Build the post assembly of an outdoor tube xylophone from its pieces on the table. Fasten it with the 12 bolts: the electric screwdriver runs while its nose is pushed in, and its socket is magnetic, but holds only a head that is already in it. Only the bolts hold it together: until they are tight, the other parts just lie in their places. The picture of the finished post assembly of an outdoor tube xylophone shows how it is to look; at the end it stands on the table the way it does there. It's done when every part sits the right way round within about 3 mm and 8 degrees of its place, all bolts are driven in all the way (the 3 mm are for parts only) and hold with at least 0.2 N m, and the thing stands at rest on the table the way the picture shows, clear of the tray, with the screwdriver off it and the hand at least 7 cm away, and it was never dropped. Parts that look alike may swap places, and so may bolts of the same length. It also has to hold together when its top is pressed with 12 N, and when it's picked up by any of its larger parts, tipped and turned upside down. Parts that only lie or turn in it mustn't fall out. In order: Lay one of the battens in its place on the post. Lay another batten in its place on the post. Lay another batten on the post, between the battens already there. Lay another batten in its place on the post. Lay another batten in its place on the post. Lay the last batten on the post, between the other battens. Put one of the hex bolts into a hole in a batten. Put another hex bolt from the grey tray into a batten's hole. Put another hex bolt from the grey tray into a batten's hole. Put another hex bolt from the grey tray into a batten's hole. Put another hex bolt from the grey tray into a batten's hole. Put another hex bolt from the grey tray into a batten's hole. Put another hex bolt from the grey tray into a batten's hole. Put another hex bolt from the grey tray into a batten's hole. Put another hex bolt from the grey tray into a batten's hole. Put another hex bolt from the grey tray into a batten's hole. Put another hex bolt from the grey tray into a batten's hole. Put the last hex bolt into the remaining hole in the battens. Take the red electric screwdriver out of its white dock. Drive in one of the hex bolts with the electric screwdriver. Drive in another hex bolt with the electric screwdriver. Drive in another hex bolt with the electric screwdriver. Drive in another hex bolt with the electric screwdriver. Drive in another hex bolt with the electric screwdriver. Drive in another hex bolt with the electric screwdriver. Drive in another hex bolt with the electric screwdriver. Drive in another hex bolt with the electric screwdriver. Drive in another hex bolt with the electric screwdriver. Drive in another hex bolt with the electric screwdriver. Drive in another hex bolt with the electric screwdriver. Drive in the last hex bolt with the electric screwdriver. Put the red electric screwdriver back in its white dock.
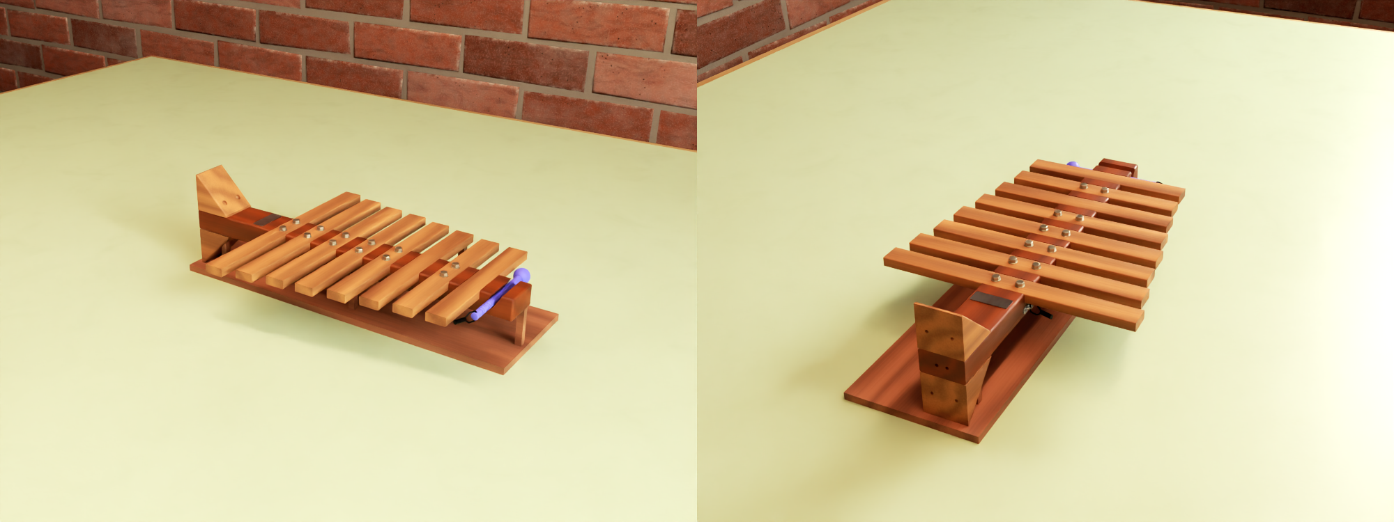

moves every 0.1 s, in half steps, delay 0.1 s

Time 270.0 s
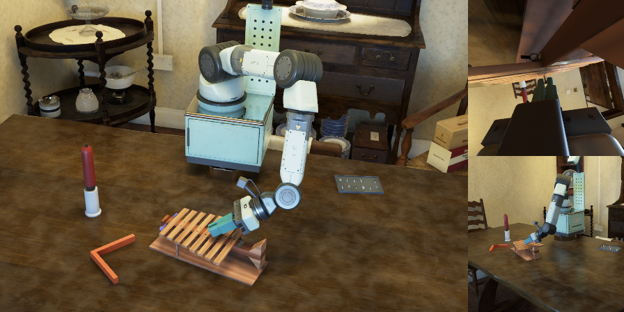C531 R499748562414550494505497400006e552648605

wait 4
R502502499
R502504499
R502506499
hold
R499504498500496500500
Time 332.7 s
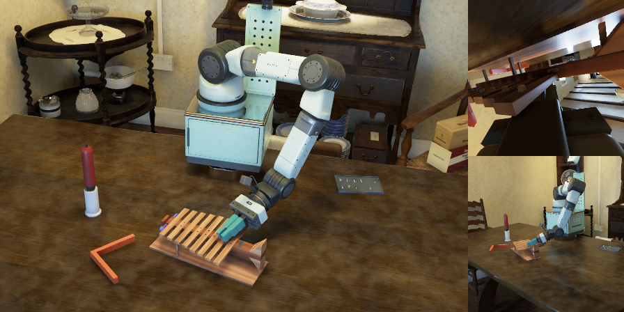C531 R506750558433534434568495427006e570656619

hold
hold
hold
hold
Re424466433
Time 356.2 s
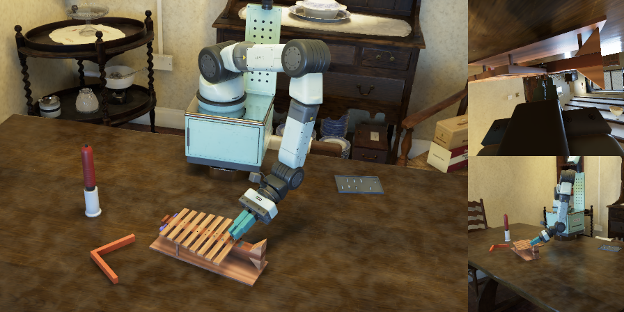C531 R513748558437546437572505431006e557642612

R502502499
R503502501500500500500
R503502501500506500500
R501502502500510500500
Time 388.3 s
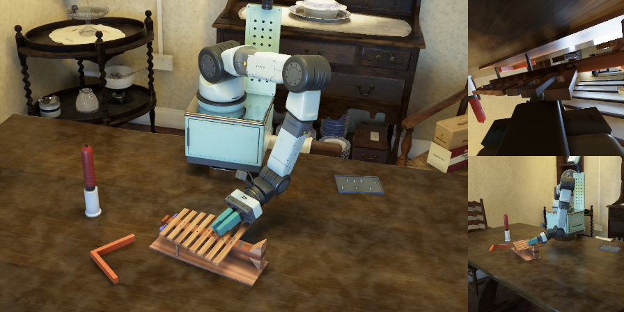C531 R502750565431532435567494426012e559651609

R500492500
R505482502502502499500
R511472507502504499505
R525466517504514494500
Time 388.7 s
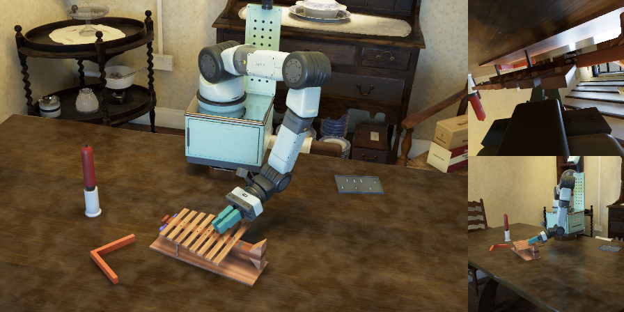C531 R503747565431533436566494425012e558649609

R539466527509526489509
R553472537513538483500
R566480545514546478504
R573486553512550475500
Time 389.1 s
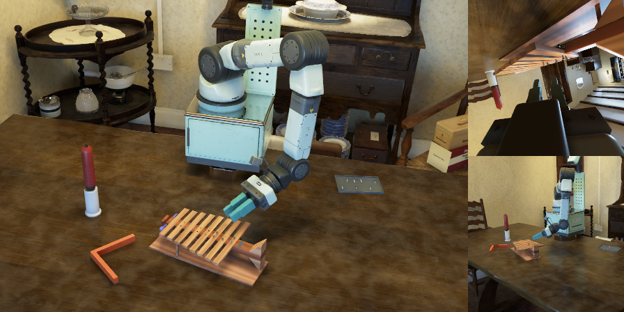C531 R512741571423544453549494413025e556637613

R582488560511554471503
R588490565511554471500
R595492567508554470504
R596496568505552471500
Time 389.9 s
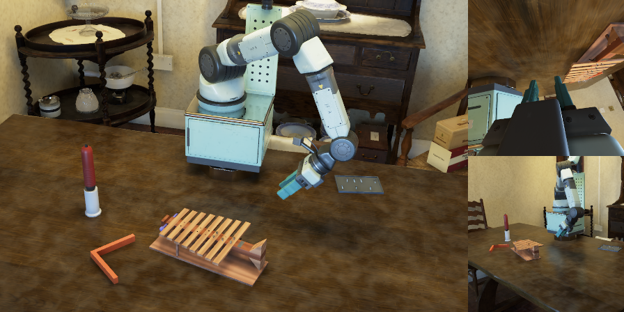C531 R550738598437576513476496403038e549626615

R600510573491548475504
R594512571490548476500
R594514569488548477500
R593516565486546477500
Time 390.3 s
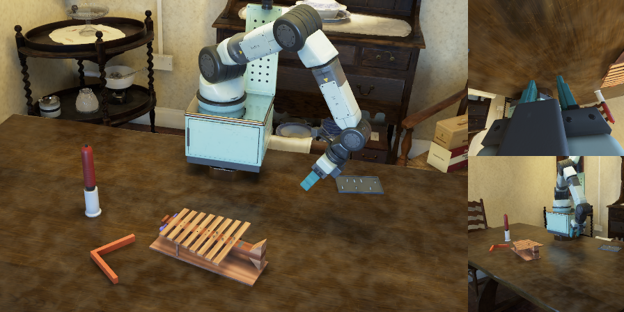C531 R571740613458587525444497417042e551623618

R594518563485546480500
R596520564483548481500
R596522564479550482500
R591524561477550483500
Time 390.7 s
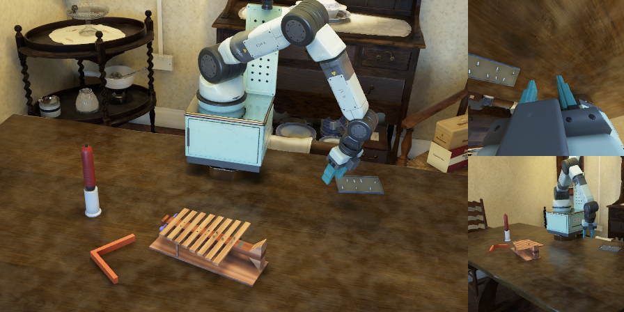C531 R591744627480595525419498441042e556622624

R589526562476550485500
R586528559475550488500
R583532556473550490500
R582536554474550492500
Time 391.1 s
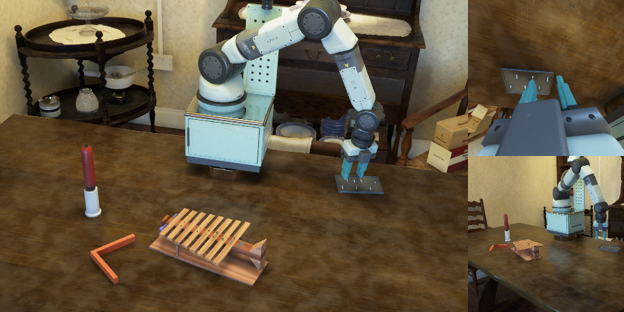C531 R609749639496599511403499475042e567622639

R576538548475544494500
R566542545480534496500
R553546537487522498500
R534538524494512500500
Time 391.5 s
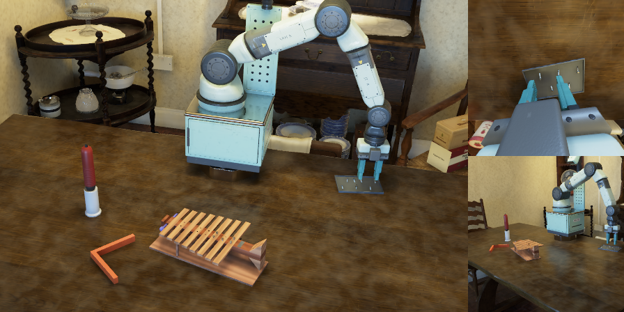C531 R624758649500600496400500504042e581629661

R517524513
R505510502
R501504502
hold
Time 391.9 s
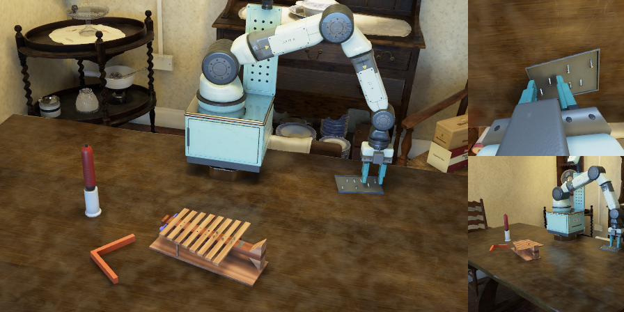C531 R628762652500600495400500507042e585635667

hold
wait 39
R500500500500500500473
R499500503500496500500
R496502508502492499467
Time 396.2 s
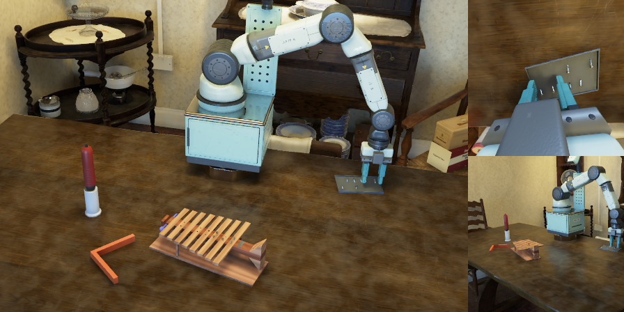C531 R628762652500600495400500506042e585635667

R496504512506488498500
R494504513506486500500
R494502513506488500500
R495500510504492501500
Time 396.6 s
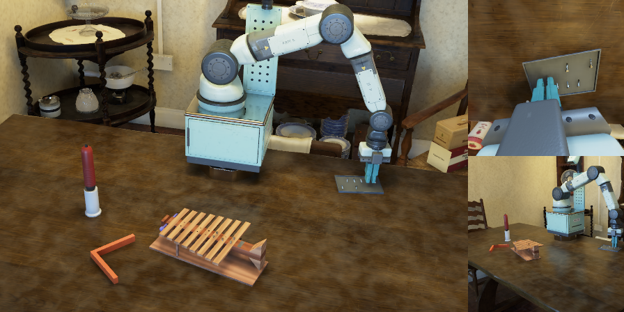C531 R626763655501600498400501498008e584635665

R498500505
R499500503500498500500
hold
hold
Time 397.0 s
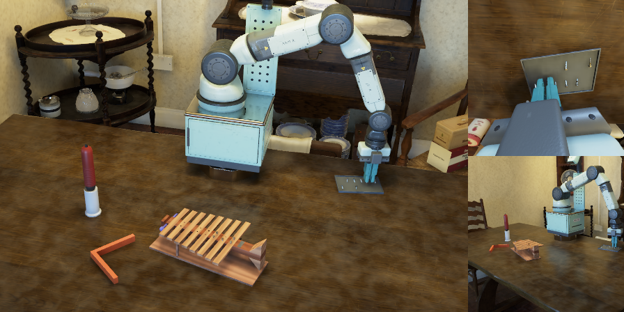C531 R626763656501600499400501495008e584634663

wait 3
R500502500
R498506501
R498508501
R498508501
hold
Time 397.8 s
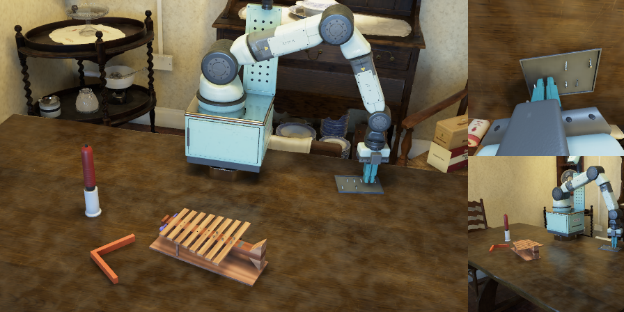C531 R626764656501600499400501495008e584635664

hold
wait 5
R500502500
R499506498
R499510498
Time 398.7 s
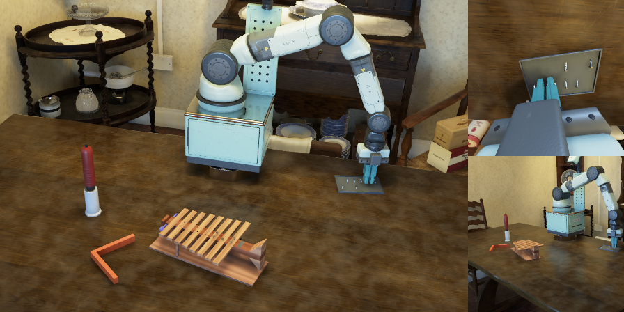C531 R626765656501600499400501495008e585636664

R500510500
R499508503
R498506501
hold
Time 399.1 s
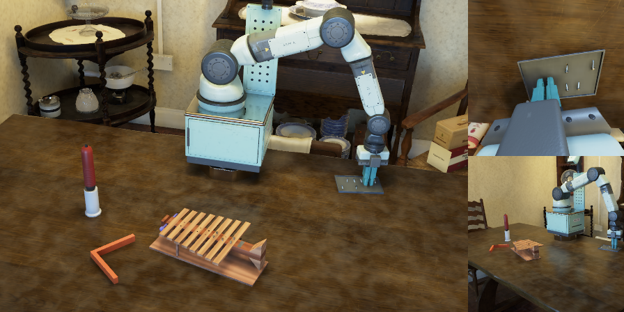C531 R625767656501600499400501495008e585637663

R500504500
hold
R500500500
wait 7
R501500502500500500497
hold
hold
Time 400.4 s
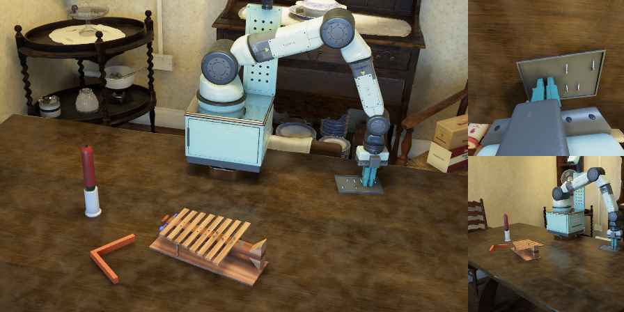C531 R625767656501600499400501495007e585637663

hold
hold
R500500500500500500497
hold
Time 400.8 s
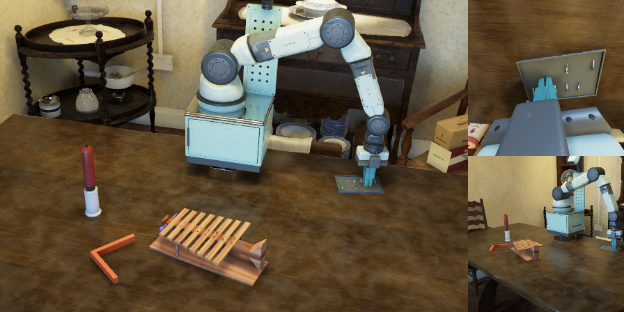C531 R625767656501600499400501495002e585637664

hold
R500500500500500500506
hold
hold
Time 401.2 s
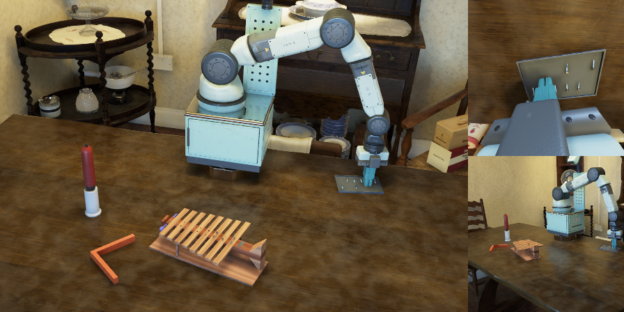C531 R625767656501600499400501495002e585637664

hold
R499496498
R501490496
R502488487
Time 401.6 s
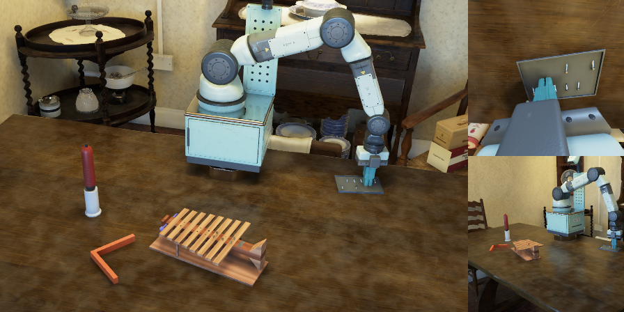C531 R625767656501600499400501495002e585637663

R503488473
R505494460
R510500454
R508506468
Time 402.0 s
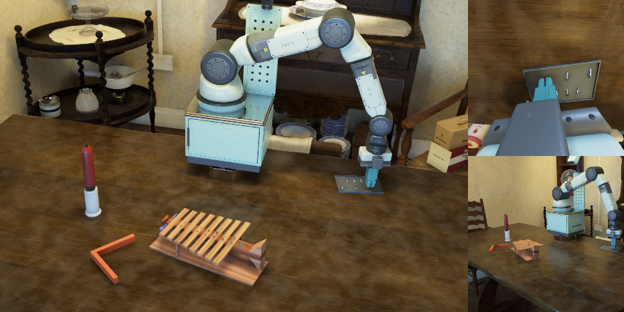C531 R626765649501600499400501495002e584636660

R505508483
R502506495
R499504498
hold
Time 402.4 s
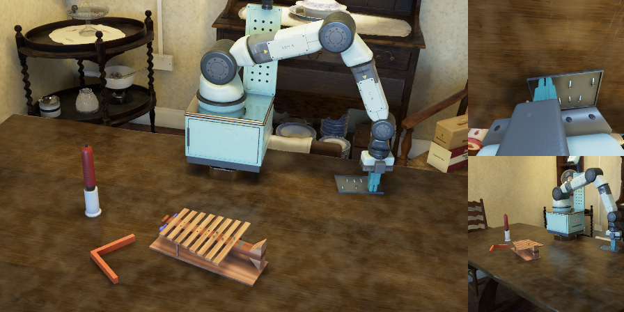C531 R627766646501600499400501495002e584638657

hold
hold
hold
hold
R500502500
R500504500
R500500500
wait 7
R500500500500500500514
R500500500500500500510
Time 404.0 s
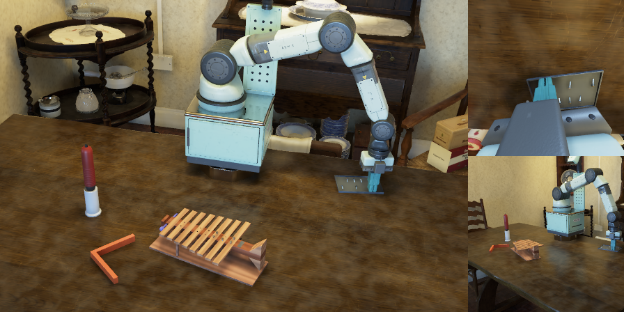C531 R627766646501600499400501495002e584638657

hold
hold
hold
R500498500
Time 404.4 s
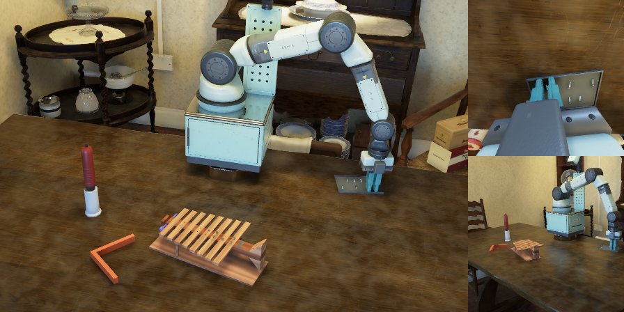C531 R627766646501600499400501495012e584638657

R500494500
R501488502
R501484502
R500484500
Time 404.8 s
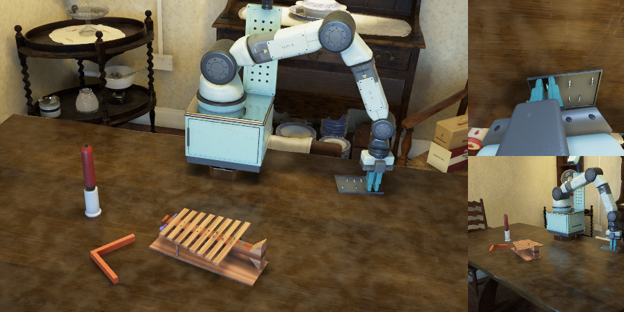C531 R627765646501600499400501495012e584637657

R500488500
R500492500
hold
hold
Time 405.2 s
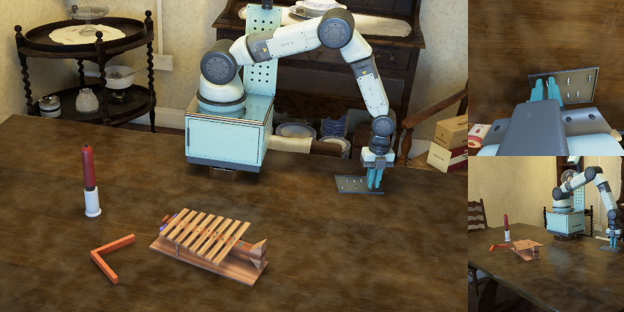C531 R627762646501600499400501495012e583635657

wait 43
R500500500500500500530
R500498506
R499494515497500499500
R498494526496500499500
R497496535494500500500
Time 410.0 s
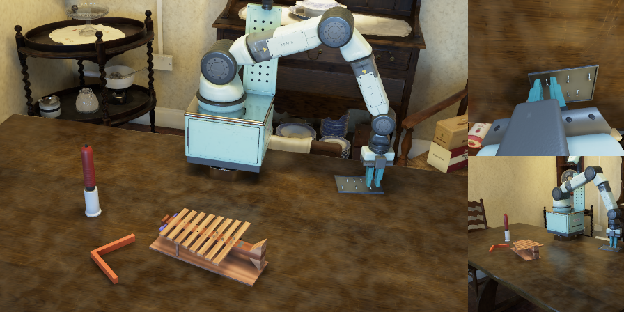C531 R627762648501600499400501495026e583635659

R498502530494502500500
R499506522
R499506509498500501500
R499502504
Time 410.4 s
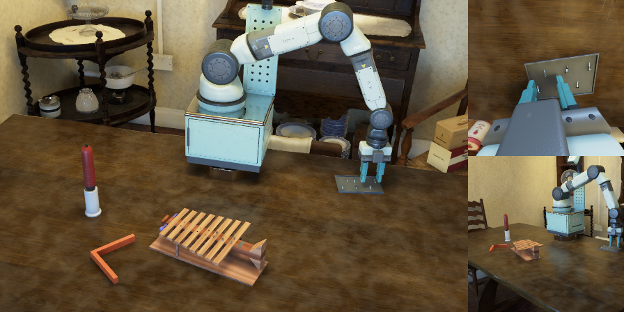C531 R627762653501600495400501496042e584634666

hold
hold
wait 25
R500502500500500500469
R500504500
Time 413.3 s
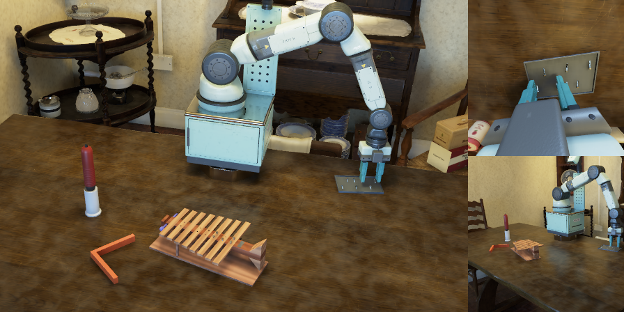C531 R627762654501600495400501495042e584634667

R501508497500502500500
R503512497
R503514497
hold
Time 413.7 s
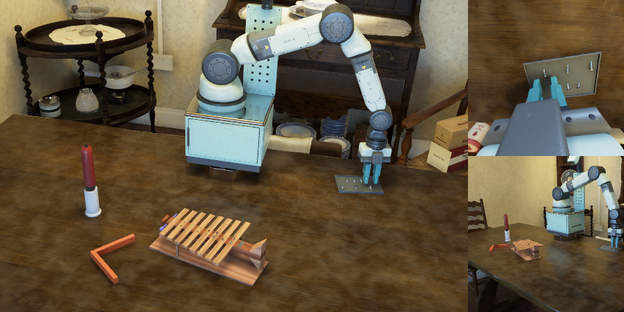C531 R627764654501600495400501496014e585635667

hold
R500500500
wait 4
R500502500
R500504500
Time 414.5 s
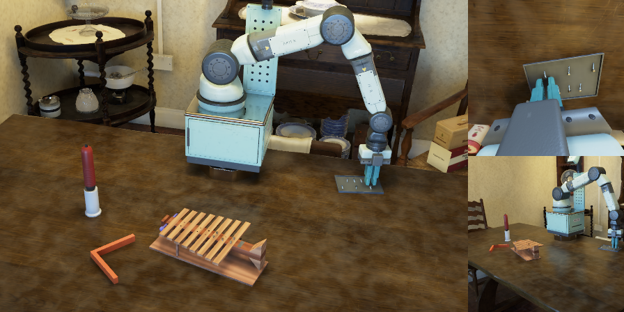C531 R627765653501600495400501496011e585636667

R500508500
R500508500
R501508502
R501506502
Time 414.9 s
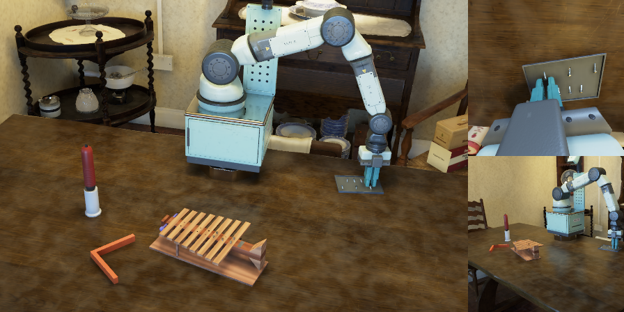C531 R627766653501600495400501496011e586637667

hold
R498502501
R498504501
R500500500
hold
R500500500
hold
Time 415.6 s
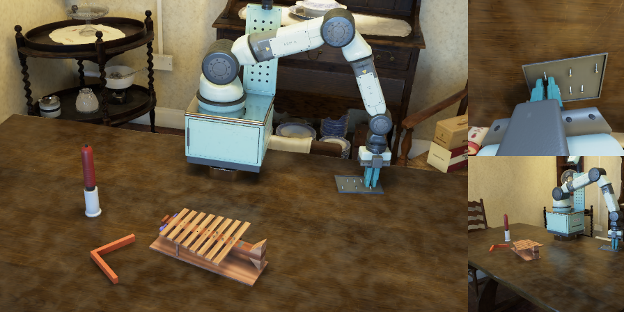C531 R627767654501600495400501496011e586638667

hold
hold
hold
hold
R500500500500500500489
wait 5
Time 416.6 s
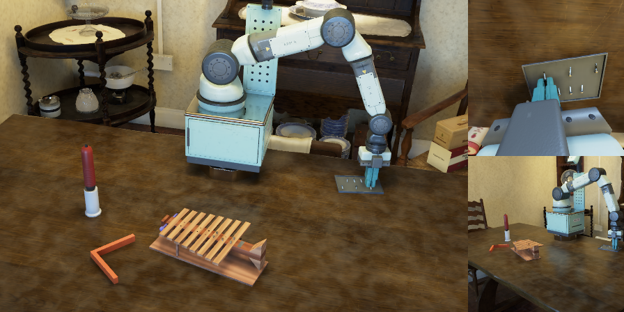C531 R627767654501600495400501496006e586638667

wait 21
R497492499
R495482498
R484468491503494501500
R473454482506486500500
R453448470513474502500
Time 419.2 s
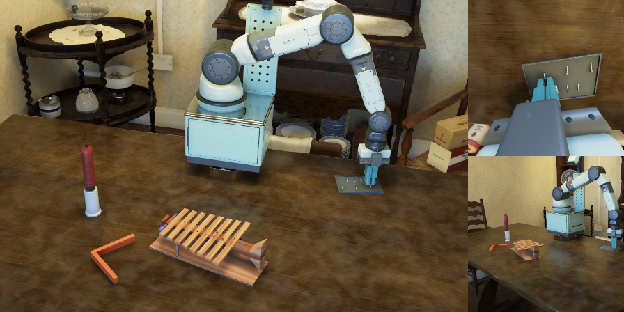C531 R625763653501600495400500495006e585635666

R437450458520464504500
R426454452523456505500
R423458448523454507500
R416462442522452509500
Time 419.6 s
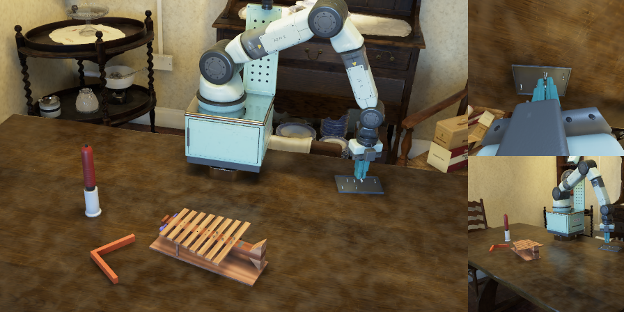C531 R613753645499600507404501471006e573624647

R413466439523454511500
R412468442519458512500
R411468438518458515500
R410470436518458515500
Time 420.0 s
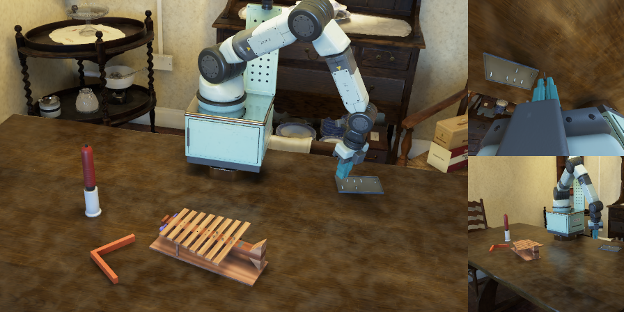C531 R595745633488597520419502441006e559620629

R411474433516460516500
R408480437513460514500
R404484438512460517500
R402488437510460518500
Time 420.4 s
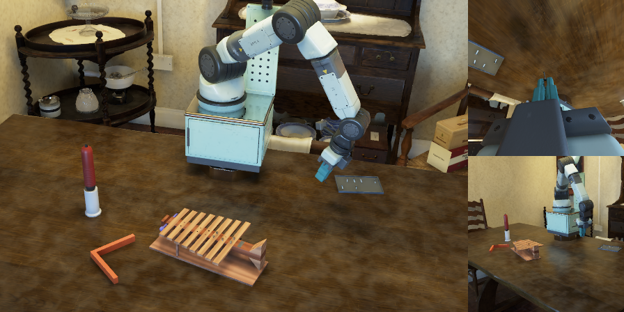C531 R577740619471592525440503420006e549619620

R409492439508460518500
R407490439507460521500
R404488438507460521500
R406488435505460520500
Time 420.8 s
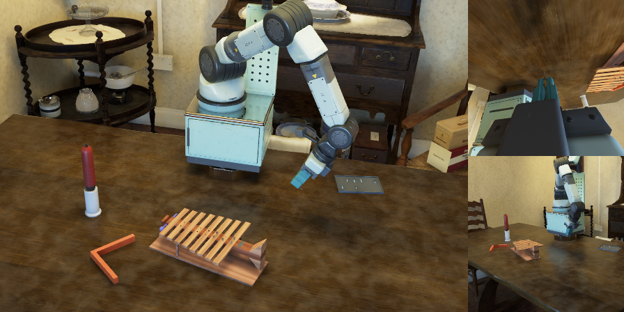C531 R556737606452586520466503406006e544620616

R406492431503460520500
R403494428502458523500
R404496430502458523500
R404500432500456523500
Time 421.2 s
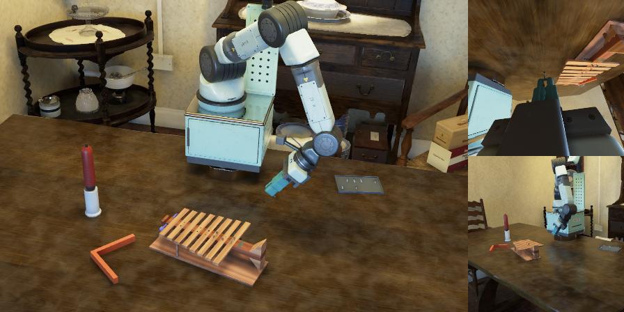C531 R536735591437577506494503400006e540620613

R402504432498452524500
R406508435493450523500
R411510438491450524500
R414514441491452522500e512526487
